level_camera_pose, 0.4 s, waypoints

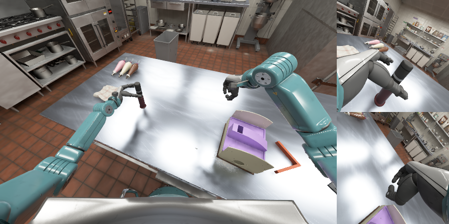R 263 362 375, 0 100 0, 1 0 100, 2, tips 18 34 106, 18 60 108, 6 44 74. L -197 456 522, 80 32 50, 53 1 -85, 96, tips 15 10 124, 21 -103 125, 4 -104 126. Base. Head 1 52. Camera 606, 0 79 62, 100 0 0
R566590344500600500501500600002t500500500i500500500m500500500 L451614381580532550553501415096t500500500i500500500m500500500 B500500500 E500500

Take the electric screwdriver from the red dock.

Rt500501501m500500499 L466617390580532551553501415085t500491501i500506500m500509500 E501500
